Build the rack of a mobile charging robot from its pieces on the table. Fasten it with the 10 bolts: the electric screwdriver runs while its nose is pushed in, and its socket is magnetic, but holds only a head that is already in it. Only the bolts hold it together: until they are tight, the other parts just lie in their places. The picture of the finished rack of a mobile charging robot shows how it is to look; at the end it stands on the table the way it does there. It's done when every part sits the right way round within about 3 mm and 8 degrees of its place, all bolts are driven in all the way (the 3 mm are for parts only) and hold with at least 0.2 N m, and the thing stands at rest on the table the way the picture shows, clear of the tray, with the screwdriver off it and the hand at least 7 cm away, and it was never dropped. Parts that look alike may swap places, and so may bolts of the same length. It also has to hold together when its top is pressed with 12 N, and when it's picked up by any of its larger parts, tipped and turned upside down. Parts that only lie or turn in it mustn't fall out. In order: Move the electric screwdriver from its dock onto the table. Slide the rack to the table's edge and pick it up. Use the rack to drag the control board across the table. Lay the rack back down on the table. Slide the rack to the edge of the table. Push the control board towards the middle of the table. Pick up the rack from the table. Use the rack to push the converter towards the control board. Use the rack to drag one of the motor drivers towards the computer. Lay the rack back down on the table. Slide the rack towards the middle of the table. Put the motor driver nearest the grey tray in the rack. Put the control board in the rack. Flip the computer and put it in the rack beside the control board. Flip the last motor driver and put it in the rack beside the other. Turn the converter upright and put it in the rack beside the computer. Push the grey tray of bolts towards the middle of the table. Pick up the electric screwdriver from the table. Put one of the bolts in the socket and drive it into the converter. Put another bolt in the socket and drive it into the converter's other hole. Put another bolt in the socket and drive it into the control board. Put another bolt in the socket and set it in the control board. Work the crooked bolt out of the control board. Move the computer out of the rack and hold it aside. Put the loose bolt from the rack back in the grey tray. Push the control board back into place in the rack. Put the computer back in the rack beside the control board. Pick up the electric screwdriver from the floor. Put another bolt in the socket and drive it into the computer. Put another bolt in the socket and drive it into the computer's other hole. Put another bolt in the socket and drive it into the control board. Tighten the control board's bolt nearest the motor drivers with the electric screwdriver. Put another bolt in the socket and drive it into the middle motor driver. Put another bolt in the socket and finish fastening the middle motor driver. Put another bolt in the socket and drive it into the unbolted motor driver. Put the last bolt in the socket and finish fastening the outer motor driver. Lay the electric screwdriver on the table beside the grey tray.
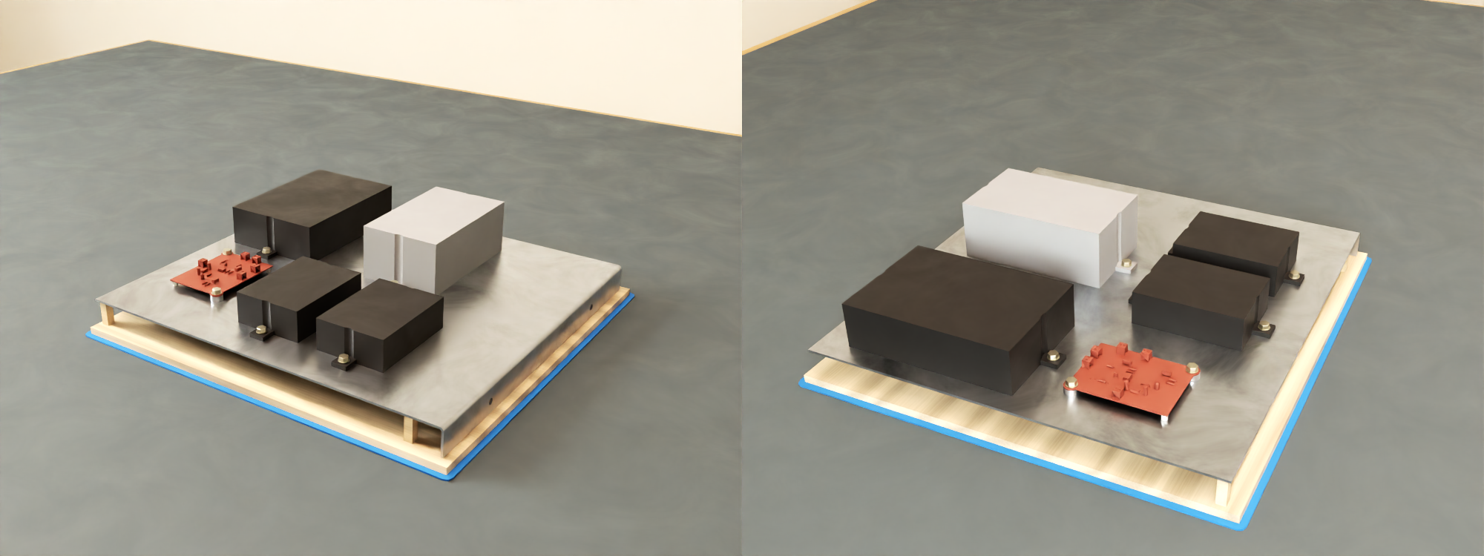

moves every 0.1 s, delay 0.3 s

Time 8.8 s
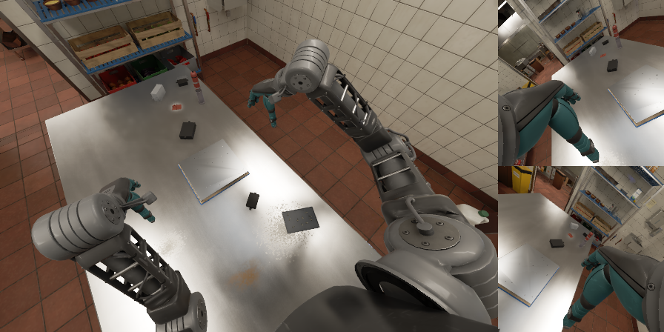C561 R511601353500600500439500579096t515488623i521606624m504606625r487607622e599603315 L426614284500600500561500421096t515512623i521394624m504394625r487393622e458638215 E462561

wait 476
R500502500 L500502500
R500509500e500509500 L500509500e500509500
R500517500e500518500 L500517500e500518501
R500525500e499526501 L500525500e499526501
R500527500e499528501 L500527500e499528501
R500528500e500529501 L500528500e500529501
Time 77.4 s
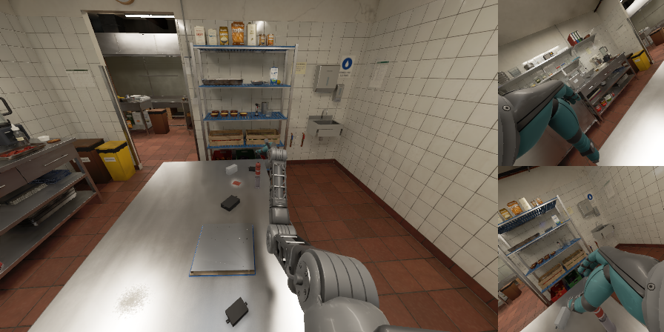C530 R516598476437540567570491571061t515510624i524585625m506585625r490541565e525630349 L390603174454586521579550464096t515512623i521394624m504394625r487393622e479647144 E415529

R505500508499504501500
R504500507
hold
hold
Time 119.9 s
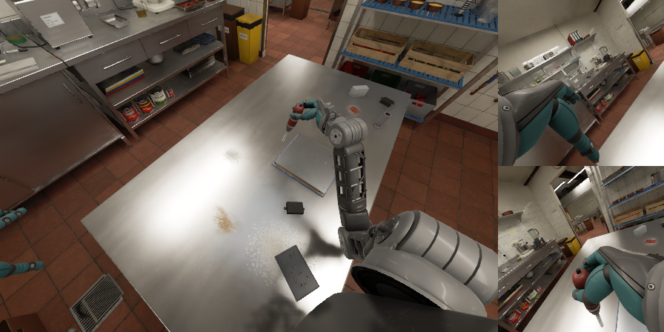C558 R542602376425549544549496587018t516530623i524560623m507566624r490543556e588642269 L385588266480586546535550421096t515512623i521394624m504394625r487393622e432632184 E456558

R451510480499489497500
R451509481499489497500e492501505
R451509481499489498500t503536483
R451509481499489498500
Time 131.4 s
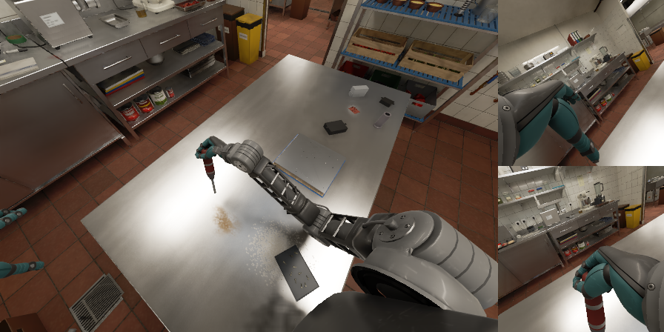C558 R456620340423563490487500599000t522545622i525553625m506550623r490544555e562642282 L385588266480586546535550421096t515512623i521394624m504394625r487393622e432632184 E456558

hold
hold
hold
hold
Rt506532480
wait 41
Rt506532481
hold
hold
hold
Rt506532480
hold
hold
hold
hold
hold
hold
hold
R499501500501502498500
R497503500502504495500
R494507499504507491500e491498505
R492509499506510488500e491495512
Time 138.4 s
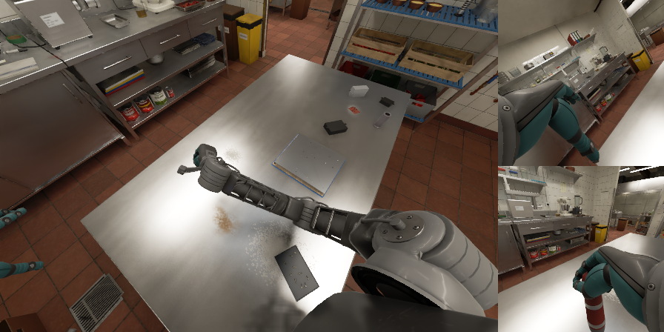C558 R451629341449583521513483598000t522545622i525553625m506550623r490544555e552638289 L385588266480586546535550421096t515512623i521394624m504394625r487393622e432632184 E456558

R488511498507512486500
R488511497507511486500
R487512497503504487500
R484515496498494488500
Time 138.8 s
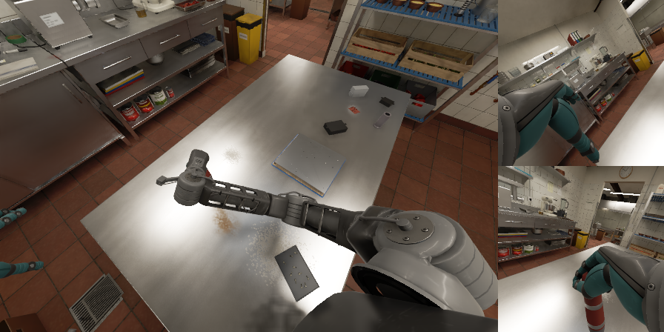C558 R447635341472588537525469592000t523545622i525553625m506550623r490544555e541633292 L385588266480586546535550421096t515512623i521394624m504394625r487393622e432632184 E456558

R482517494495488488500
R482517493495486488500
R481516492494486488500e492493503
R482517492494487488500t505531481
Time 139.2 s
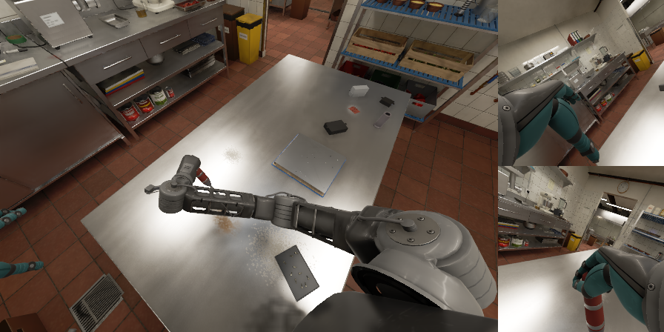C558 R442641340488591540520462590000t523545622i525553625m506550623r490544555e531630291 L385588266480586546535550421096t515512623i521394624m504394625r487393622e432632184 E456558

R484518491495488487500i492477488
R485520489496489486500m498486492
R486521489496489485500
R487522491495490485500t504531481e484488500
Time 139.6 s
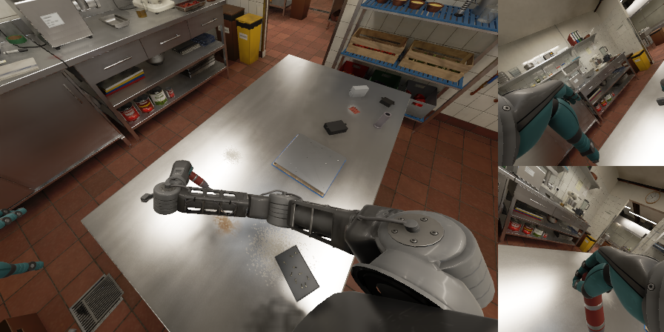C558 R434648337498595532496468595000t523545622i525553625m506550623r490544555e527627292 L385588266480586546535550421096t515512623i521394624m504394625r487393622e432632184 E456558

R488524494496493484500m498485491e480483502
R489526498497497484500e473477500
R491524499497499485500e472476496
R494519500497500488500m499486492e475476494
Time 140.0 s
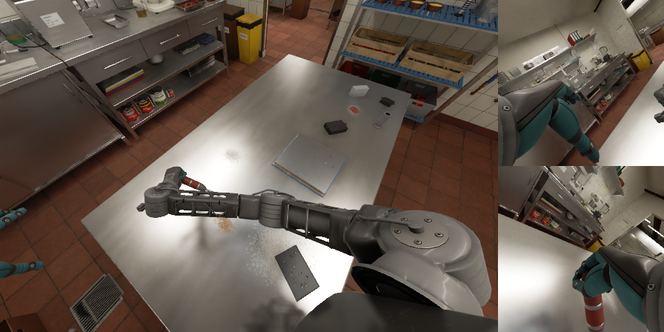C558 R429656333514595527476476594000t523545622i526553625m507550623r490544555e521623291 L385588266480586546535550421096t515512623i521394624m504394625r487393622e432632184 E456558

R496516500498500490500
R497513501499500491500e479480490
R497512500499500492500m500487493
R497510501499500493500
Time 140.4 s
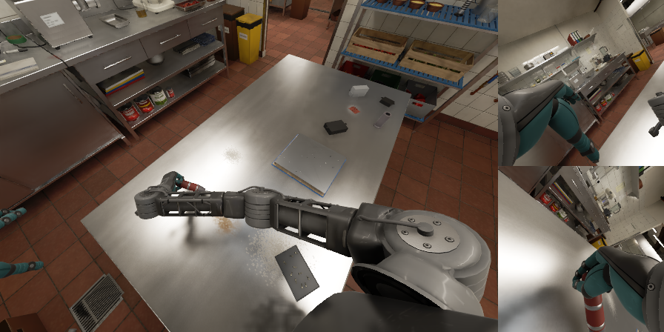C558 R426665332532591524471485595000t523545622i526553625m505550623r490544555e510613290 L385588266480586546535550421096t515512623i521394624m504394625r487393622e432632184 E456558

R498506500
R499502499499500498500t504531482m501489494
hold
R501500500
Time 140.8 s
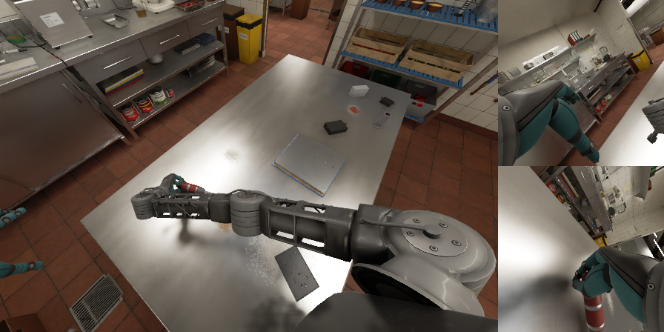C558 R425670333543587523469490595000t523546622i526553625m504550623r490544555e500605284 L385588266480586546535550421096t515512623i521394624m504394625r487393622e432632184 E456558

Rm502490495
hold
Rt503531482m501489494
Ri491476487m499485491
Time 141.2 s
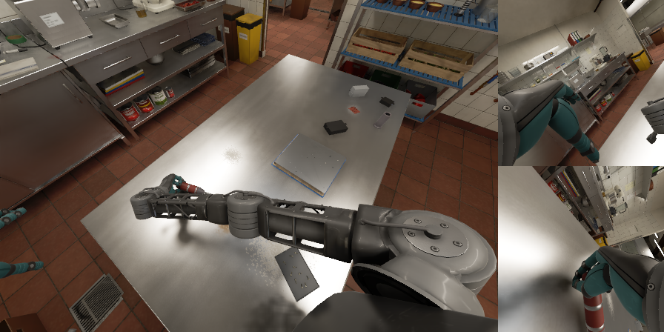C558 R425670332543588523469491595000t523546622i526554625m503550624r490544555e499603282 L385588266480586546535550421096t515512623i521394624m504394625r487393622e432632184 E456558

R501501500501500500500t502525486i493480490m499487492
Rt501510496i497492497m500495498
R501501500500500500500t500499500i501501500m501501500
Rt500497500i501503500m501503500
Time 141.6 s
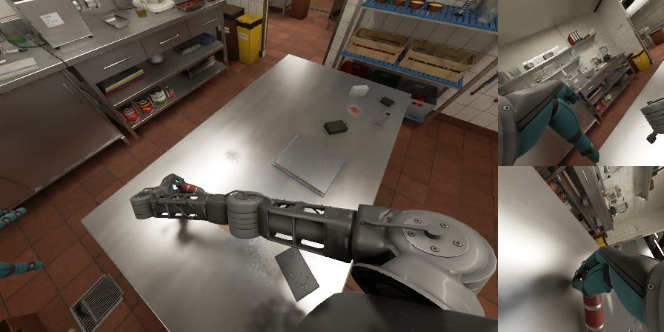C558 R425670332543587522470491595000t523546622i526554625m506550624r490544555e499603282 L385588266480586546535550421096t515512623i521394624m504394625r487393622e432632184 E456558

Rt500496500i501505500m500505500
hold
Rm500502500
Ri501505501
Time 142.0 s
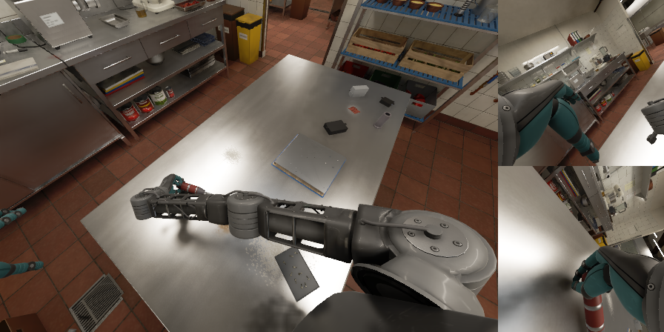C558 R425670332543587523470490595000t523542623i526555625m506553624r490543555e499603282 L385588266480586546535550421096t515512623i521394624m504394625r487393622e432632184 E456558

Rt499495500i501508501m501504499r500499501
Rt495491501i500509501m501506500r500499505
Rt492489502i499508501m500506500r500499505
Rt490489502i498505501m500504501r500499505
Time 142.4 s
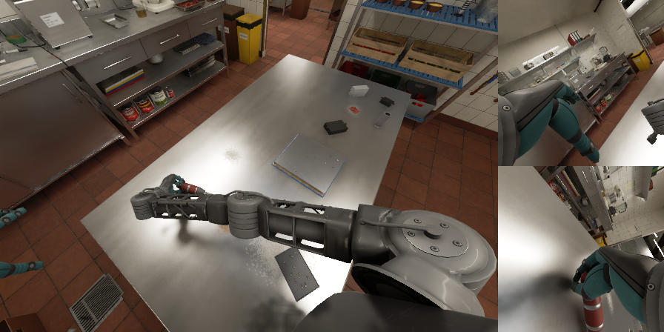C558 R425670332543587523470490595001t524541622i526557624m506557625r490543555e499604282 L385588266480586546535550421096t515512623i521394624m504394625r487393622e432632184 E456558

Rt491490501i498505501m500504500r500499505
Rt493493500i498504500r500499504
Rt495494500i498504500m499503500r500499504
Ri499502500m499502500
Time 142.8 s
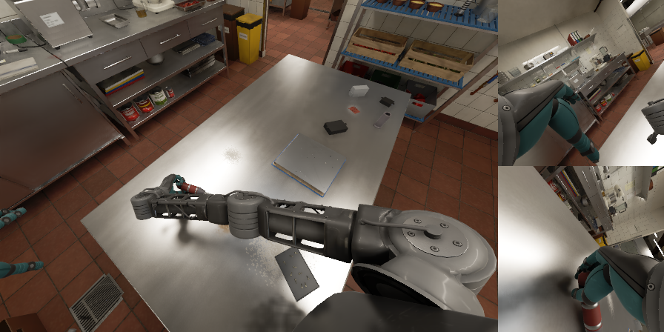C558 R425670332543587523470490595021t516529624i524565625m507564625r490542561e499604282 L385588266480586546535550421096t515512623i521394624m504394625r487393622e432632184 E456558

Rt502507499i500497499m499498499
Rt504521495i500490498m500492497r500500498
Rt506535488i499483495m500485494r500500497
Rt505543481i498479493m499480491
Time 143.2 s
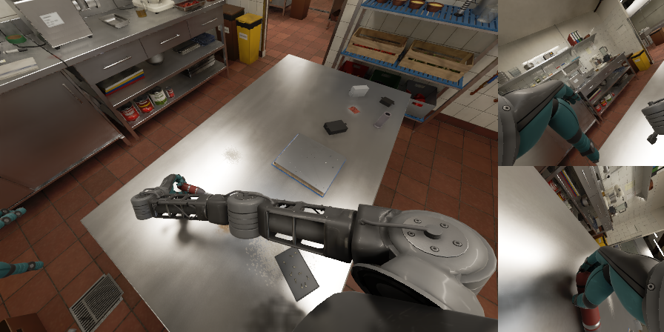C558 R425670332543587523470490595033t512521625i522570626m506569625r490540566e499604282 L385588266480586546535550421096t515512623i521394624m504394625r487393622e432632184 E456558

Rt501530488i499486495m499486494r500500498
Rt498497501i500503501m500500501r500500501
Rt497484505i501510503m501506502
Rt497485504
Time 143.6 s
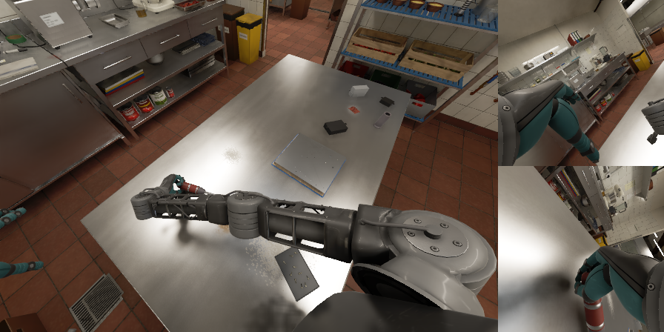C558 R425670333543587523470490595000t519544619i522556622m505559622r490541563e499604282 L385588266480586546535550421096t515512623i521394624m504394625r487393622e432632184 E456558

Rr500500501
hold
Rt498496500i500502500m500502500
hold
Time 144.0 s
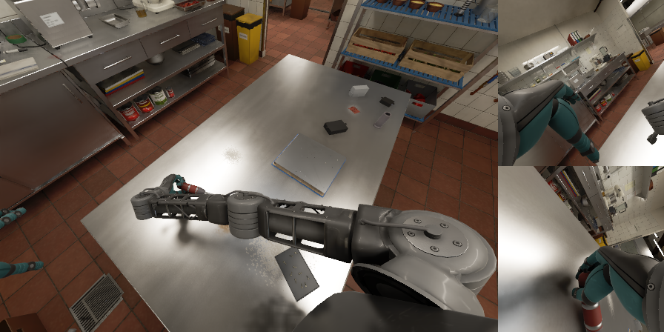C558 R425670332543587523470490595021t517530624i523565625m506565624r490541564e499604282 L385588266480586546535550421096t515512623i521394624m504394625r487393622e432632184 E456558

Rt498497500
Rt498498500
Rt498497500i499502500m500502499
Rt498497500
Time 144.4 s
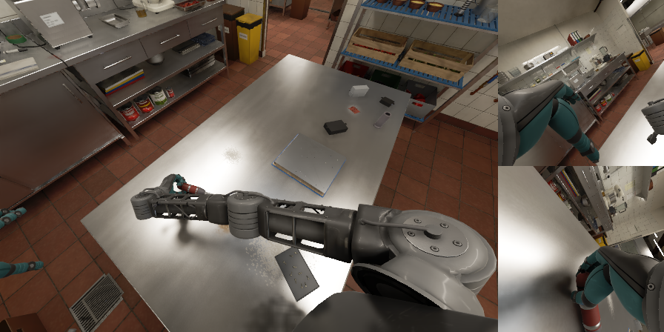C558 R425670332543587523470490595027t517525624i523568625m506568625r490541564e499604282 L385588266480586546535550421096t515512623i521394624m504394625r487393622e432632184 E456558

Rt498495499i499504500m499504499
Rt498496500i500502500m500502500
hold
hold
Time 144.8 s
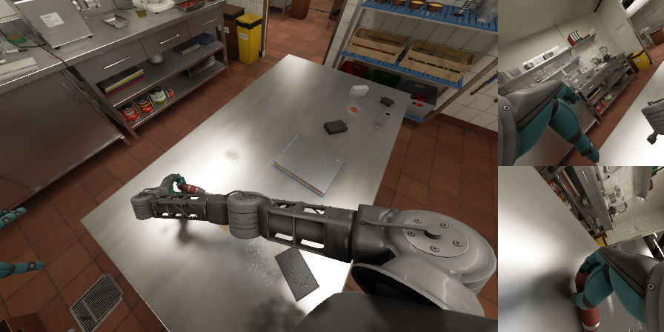C558 R425670332543587523470490595033t516522624i522570625m506570624r490541564e499604282 L385588266480586546535550421096t515512623i521394624m504394625r487393622e432632184 E456558

Rt499501500
Rt500502500
Rt500503500
hold
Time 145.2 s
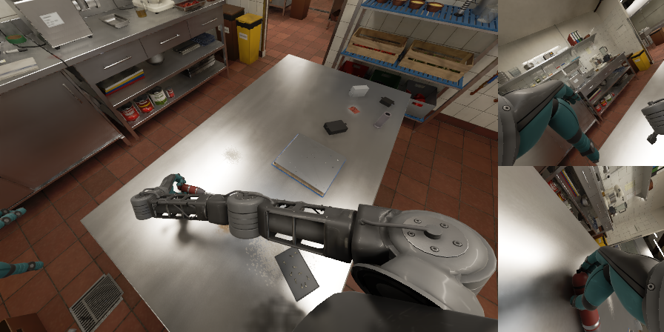C558 R425670332543587523470490595039t515518624i523572625m506572624r490541564e499604282 L385588266480586546535550421096t515512623i521394624m504394625r487393622e432632184 E456558

Rt500503499i501499500
Rt500503499
Rt500504499
Rt500504500
Ri499498500
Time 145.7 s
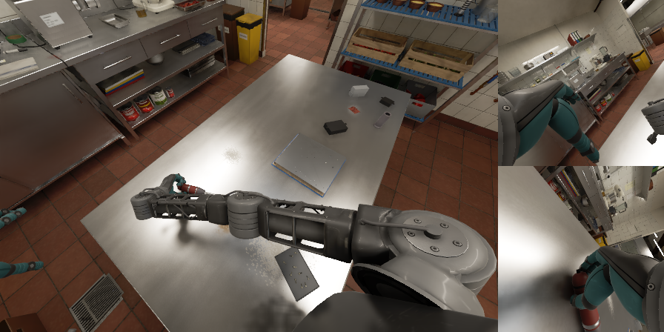C558 R425670332543587523470490595038t515519624i523572625m506572624r490541564e499604282 L385588266480586546535550421096t515512623i521394624m504394625r487393622e432632184 E456558

Rt500504500
hold
Rt500504500
Rt500505500
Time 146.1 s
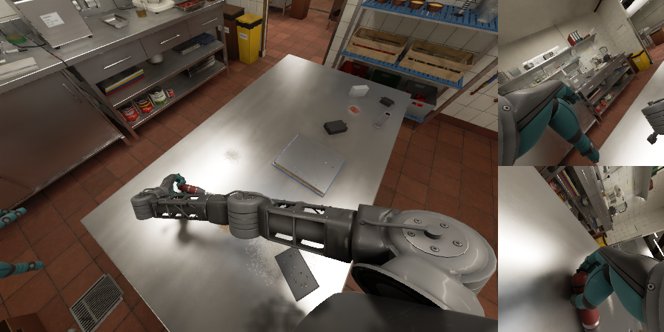C558 R425670332543587523470490595037t515520624i523573625m506572624r490541564e499604282 L385588266480586546535550421096t515512623i521394624m504394625r487393622e432632184 E456558

hold
Rt500505499i500497499
hold
hold
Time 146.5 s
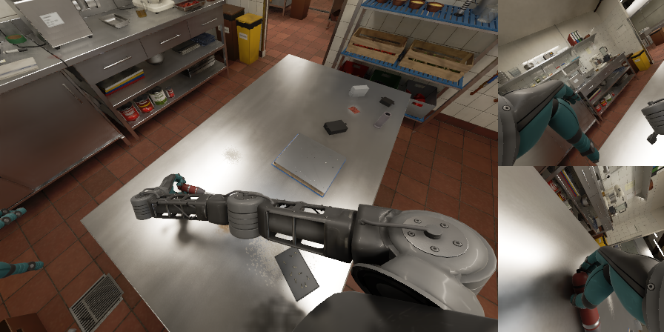C558 R425670332543587523470490595037t515521624i523573625m506572624r490541564e499604282 L385588266480586546535550421096t515512623i521394624m504394625r487393622e432632184 E456558

hold
Rt500505499
Ri499497500
hold
Ri499496499
Rt500505499i500496499
Ri500496499
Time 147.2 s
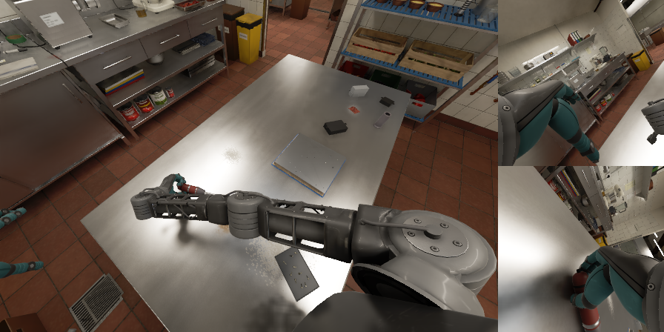C558 R425670332543587523470490595036t515521624i523573625m506572624r490541564e499604282 L385588266480586546535550421096t515512623i521394624m504394625r487393622e432632184 E456558

Rt500506499
hold
hold
hold
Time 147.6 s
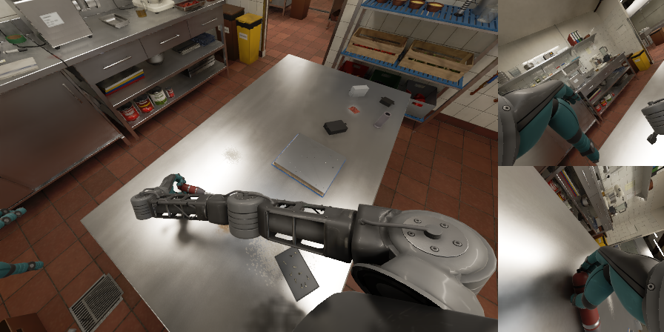C558 R425670332543587523470490595036t515521624i523572625m506572624r490541564e499604282 L385588266480586546535550421096t515512623i521394624m504394625r487393622e432632184 E456558

hold
Ri500496500
hold
Rt501507499
Ri500495499
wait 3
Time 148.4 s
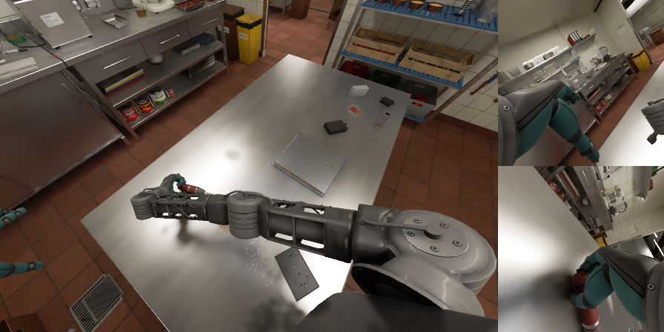C558 R425670332543587523470490595036t516521624i523572625m506572624r490541564e499604282 L385588266480586546535550421096t515512623i521394624m504394625r487393622e432632184 E456558

Rt500507499
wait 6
Ri499495499
Ri499495498
hold
hold
hold
hold
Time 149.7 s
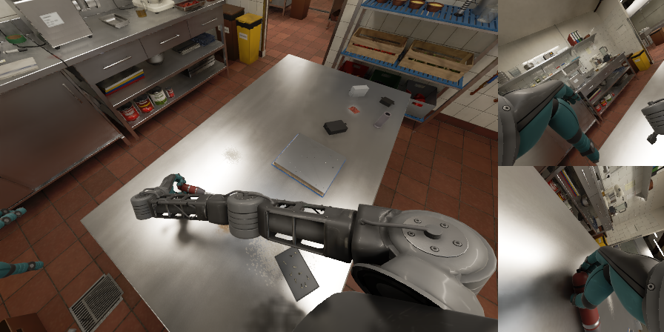C558 R425670332543587523470490595036t516521624i523572625m506572624r490541564e499603282 L385588266480586546535550421096t515512623i521394624m504394625r487393622e432632184 E456558

hold
Ri500495500
hold
Rt499508499
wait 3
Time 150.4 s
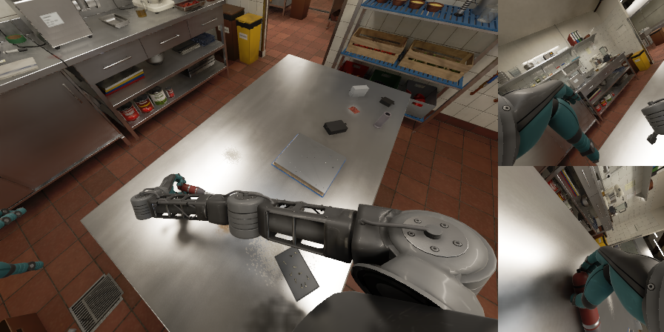C558 R425670332543587523470490595036t516521624i523572625m506572624r490541564e499603282 L385588266480586546535550421096t515512623i521394624m504394625r487393622e432632184 E456558

Rt500507498
hold
Rt499505498i500497499m500502500
Rt499503499i500499499m500504501r500500501
Rt499502500i500500499
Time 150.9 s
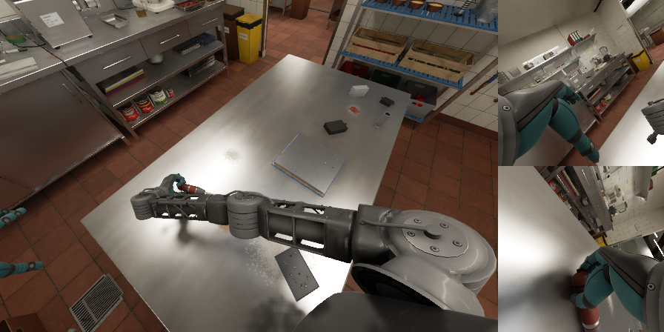C558 R425670332543587522470490595035t516522624i523572625m506572624r490541564e499603282 L385588266480586546535550421096t515512623i521394624m504394625r487393622e432632184 E456558

Rt499501500i500501500
Rt499499500i501502500m500502500r500500501
Rt499496500i501505500m500504500
Rt499495500i501505500
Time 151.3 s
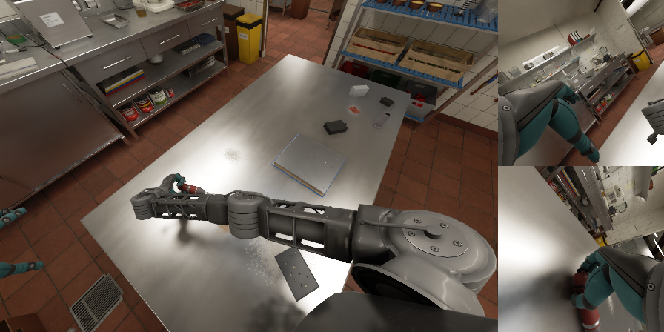C558 R425670332543587523470490595038t515521624i523573625m506575625r490541565e499604282 L385588266480586546535550421096t515512623i521394624m504394625r487393622e432632184 E456558

Rt499495501i500505501
Rt500496501
Rt500494500i500504500m500504500
Rt501496500i500503500
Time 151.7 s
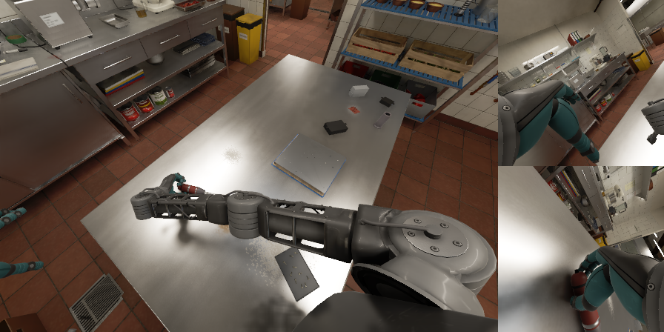C558 R425670332543587523470490595047t514516624i524578625m506579625r490541566e499604282 L385588266480586546535550421096t515512623i521394624m504394625r487393622e432632184 E456558

hold
hold
R499493500e502498506
R498483499
